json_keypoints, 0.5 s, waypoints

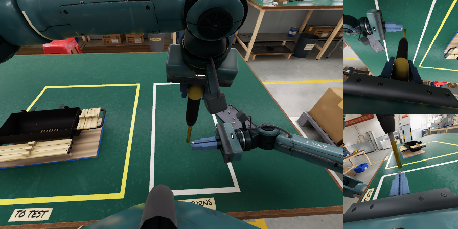R 393 -92 71, 0 99 -14, 100 0 0, 2. L 403 -73 263, 42 -6 -91, 17 98 2, 35. Base. Camera 111 -5 491, 70 -4 -71, -6 -100 0
{"right": {"points": [392.4, -210.6, 88.3, 381.9, -91.8, 71.4, 403.8, -91.9, 71.4]}, "left": {"points": [352.9, -65.9, 371.6, 407.9, -45.4, 263.4, 398.4, -99.8, 262.3]}, "base": [0.0, 0.0, 0.000]}

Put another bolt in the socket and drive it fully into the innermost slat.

{"right": {"points": [393.8, -203.9, 88.1, 384.3, -85.0, 71.3, 404.3, -85.1, 71.3]}, "left": {"points": [352.4, -65.1, 372.5, 404.6, -62.7, 264.0, 401.0, -82.4, 263.7]}, "base": [0.0, -0.3, 0.000]}
